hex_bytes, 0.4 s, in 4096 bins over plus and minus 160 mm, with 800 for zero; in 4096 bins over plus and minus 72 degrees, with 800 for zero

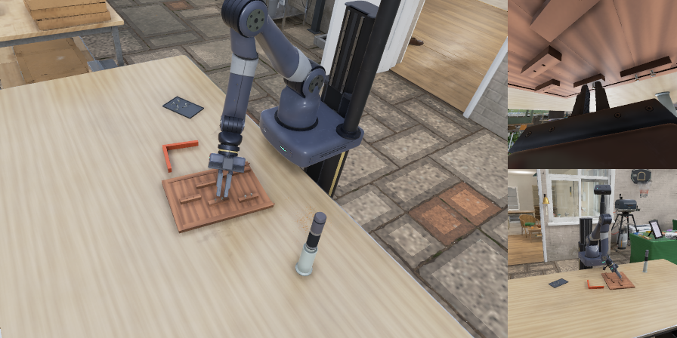R -31 843 791, -8 75 -66, 99 14 4, 13. Base. Camera 1641, 6 68 73, 100 -8 0

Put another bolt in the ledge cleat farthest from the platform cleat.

7FD79C6EA7FA80477DE20800800800
